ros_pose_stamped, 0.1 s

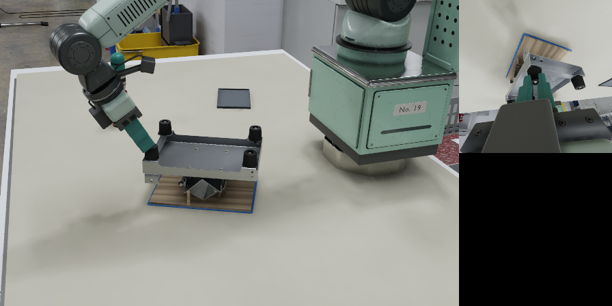R 528 57 135, -48 -10 -87, 18 -98 2, 12. Camera 674 1009 591, -28 -85 -45, -95 31 2
pose: {position: {x: 0.5284, y: 0.0565, z: 0.1345}, orientation: {x: 0.963, y: 0.084, z: -0.253, w: 0.032}}
gripper: {position: 0.0121}

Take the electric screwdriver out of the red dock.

pose: {position: {x: 0.5282, y: 0.0551, z: 0.1371}, orientation: {x: 0.963, y: 0.085, z: -0.253, w: 0.032}}
